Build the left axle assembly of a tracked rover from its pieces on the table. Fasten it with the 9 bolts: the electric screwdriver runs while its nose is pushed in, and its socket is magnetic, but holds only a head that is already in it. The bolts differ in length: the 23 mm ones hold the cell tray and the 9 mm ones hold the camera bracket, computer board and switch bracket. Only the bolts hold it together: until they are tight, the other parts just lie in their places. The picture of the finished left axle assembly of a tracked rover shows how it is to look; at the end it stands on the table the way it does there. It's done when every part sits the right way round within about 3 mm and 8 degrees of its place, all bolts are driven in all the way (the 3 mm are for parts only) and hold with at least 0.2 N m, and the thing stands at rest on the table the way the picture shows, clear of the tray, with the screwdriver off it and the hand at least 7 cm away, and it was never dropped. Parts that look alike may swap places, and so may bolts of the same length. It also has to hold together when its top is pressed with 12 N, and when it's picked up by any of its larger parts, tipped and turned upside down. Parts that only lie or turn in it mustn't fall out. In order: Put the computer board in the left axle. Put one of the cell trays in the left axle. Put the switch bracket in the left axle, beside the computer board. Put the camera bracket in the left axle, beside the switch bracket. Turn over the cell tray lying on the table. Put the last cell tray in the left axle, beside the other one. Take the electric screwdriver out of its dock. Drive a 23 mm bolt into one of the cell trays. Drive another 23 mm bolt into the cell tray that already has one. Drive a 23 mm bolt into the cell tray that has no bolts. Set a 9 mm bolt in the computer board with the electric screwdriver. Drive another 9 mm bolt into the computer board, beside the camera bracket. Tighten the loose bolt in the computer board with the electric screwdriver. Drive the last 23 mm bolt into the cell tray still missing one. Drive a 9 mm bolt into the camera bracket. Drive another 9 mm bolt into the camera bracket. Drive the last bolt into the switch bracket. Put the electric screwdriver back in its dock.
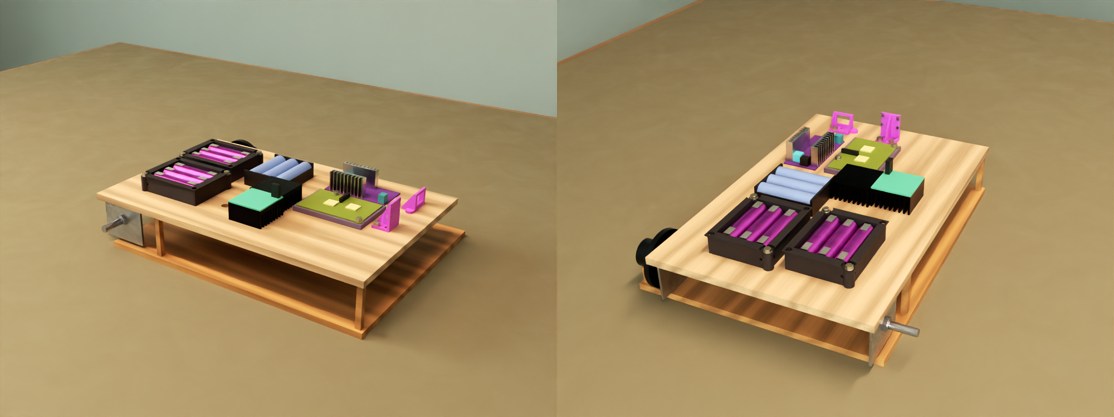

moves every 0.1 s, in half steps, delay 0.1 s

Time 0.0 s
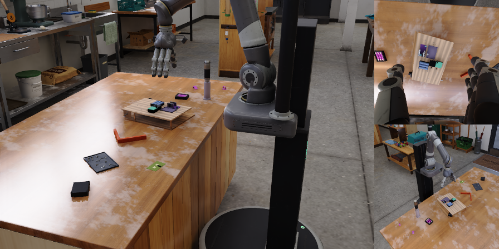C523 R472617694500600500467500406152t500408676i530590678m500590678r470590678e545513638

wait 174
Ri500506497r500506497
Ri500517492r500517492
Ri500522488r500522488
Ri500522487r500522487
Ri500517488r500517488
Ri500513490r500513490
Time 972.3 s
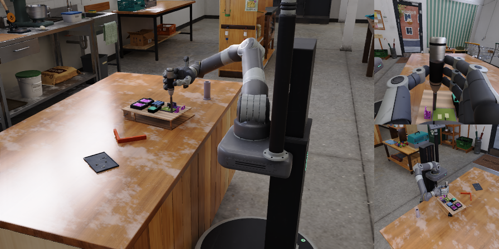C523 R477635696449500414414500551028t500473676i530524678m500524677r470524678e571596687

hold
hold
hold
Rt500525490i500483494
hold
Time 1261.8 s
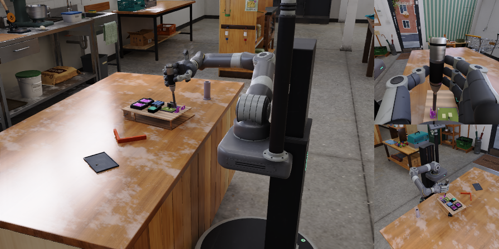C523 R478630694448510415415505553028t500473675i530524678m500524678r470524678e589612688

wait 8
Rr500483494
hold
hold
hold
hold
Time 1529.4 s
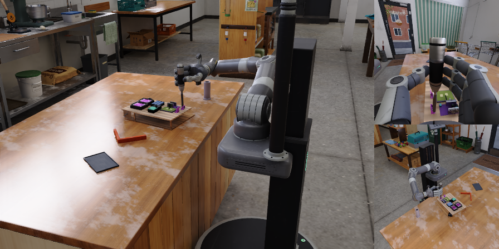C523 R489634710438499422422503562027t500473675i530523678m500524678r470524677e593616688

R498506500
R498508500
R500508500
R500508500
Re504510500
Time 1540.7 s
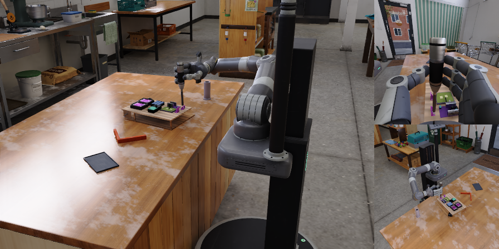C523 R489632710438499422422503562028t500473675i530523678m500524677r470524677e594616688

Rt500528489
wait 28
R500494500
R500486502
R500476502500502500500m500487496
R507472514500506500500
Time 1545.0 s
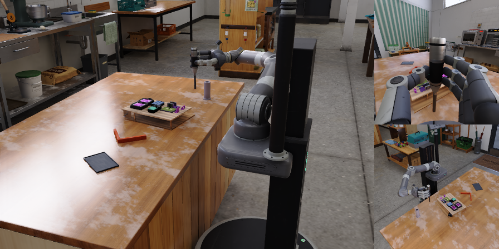C523 R509621749410498457457501590027t500473675i530523678m500524677r470524677e602614684

R546490588500532502500
R546488586500532500500
R542488584500532500500
R540490578500532502500
R535494570500528502500
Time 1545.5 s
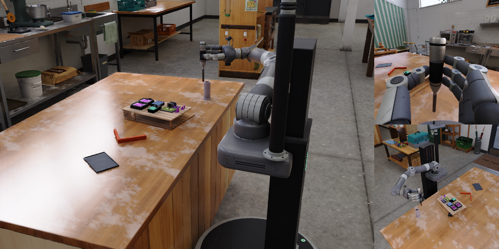C523 R522618773401497485485501599027t500473675i530523678m500524677r470524677e602615684

R527494555502522502500
R516496533502514500500
R507496516500508500500
hold
hold
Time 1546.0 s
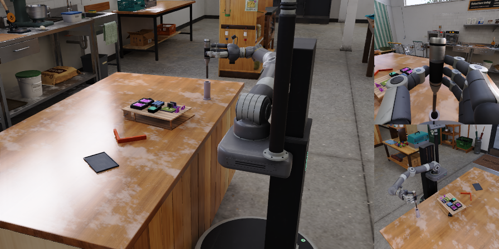C523 R527618784400497499499500600027t500473675i530523678m500524677r470524677e601617685

hold
hold
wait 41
R500500500
R500508500
R500522502e502520502
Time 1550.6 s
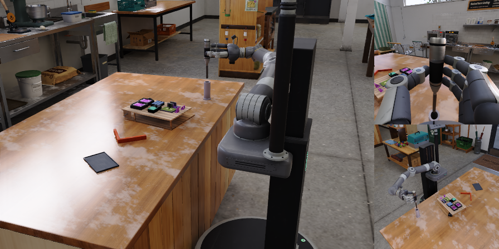C523 R527618784400497499499500600027t500473675i530523678m500524677r470524677e602617685

R500542502
R500562502
R500570500
R502574498
R502572498
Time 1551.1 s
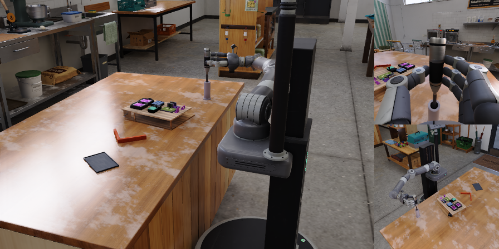C523 R527633784400497499499500600027t500473675i530523678m500524677r470524677e602624686

R502566498
R498548500
R498530500
R500516500
R502510500i500483494
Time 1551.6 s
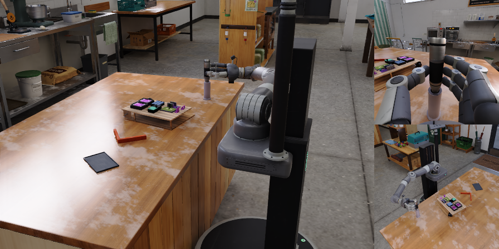C523 R527647784400497499499500600027t500473675i530523678m500524677r470524677e601632687

hold
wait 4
Rt500524490i500485495m500489497r500486495
Rt500510497i500494498m500495499r500494498
Rt500499500i500501500m500501500r500501500
Rt500498500i500502500m500502500r500502500
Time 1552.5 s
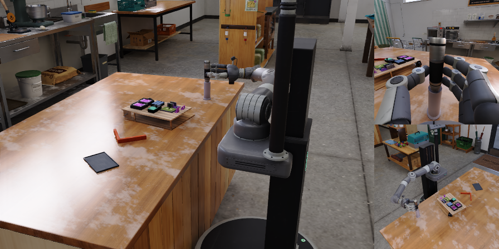C523 R527648784400497499499500600029t500472676i530524678m500524678r470524677e601633687

Rt500497500i500503500m500503500r500503500
Rt500497500i500504500m500504500r500504500
Rt500490500i500511500m500510500r500511500
Rt500483500i500518500m500518500r500518500
Ri500516500
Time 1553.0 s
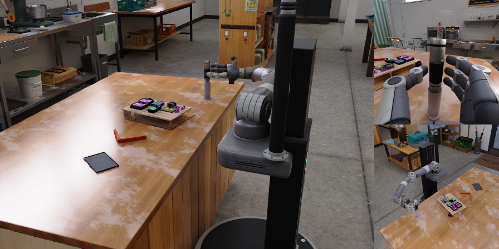C523 R527648784400497499499500600044t500465676i530532678m500532678r470532678e601633687

Rr500510500
hold
Rm500502500
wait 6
Rt500497500i500503500m500504500r500504500
R508500500t500490500i500510500m500510500r500510500
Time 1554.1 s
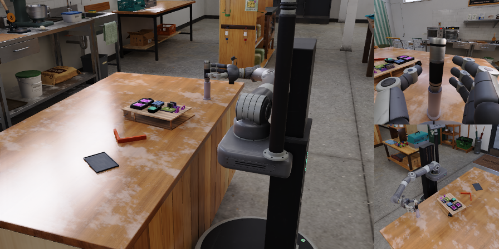C523 R527648784400497499499500600070t500452676i530545678m500545678r470545678e601633687

R520500499
R538502498
R554502499t500497500i500502500m500502500
R572502501t500491500i500509500m500509500r500509500
R584502498t500489500i500511500m500511500r500511500
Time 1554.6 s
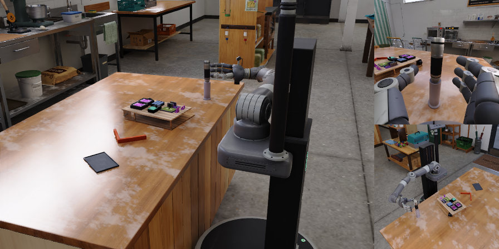C523 R537648784400497500500500600088t500443676i530555678m500555678r470555678e602634686

R576502498
R556500497
R528500497r500502500
hold
hold
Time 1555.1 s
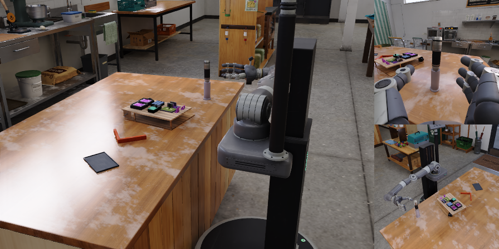C523 R553649784400497500500500600108t500433676i530565678m500565678r470565678e597640688

hold
hold
hold
hold
hold
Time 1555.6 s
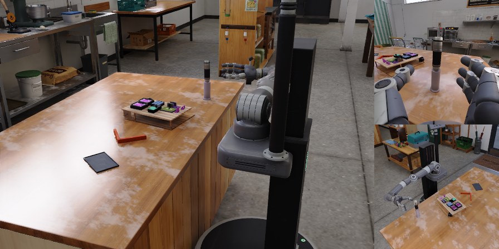C523 R553649784400497499499500600109t500433676i530565678m500565678r470565678e596640689

hold
hold
hold
hold
hold
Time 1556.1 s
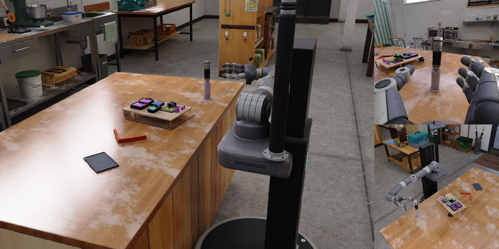C523 R553649784400497499499500600109t500433676i530565678m500565678r470565678e596640689

done
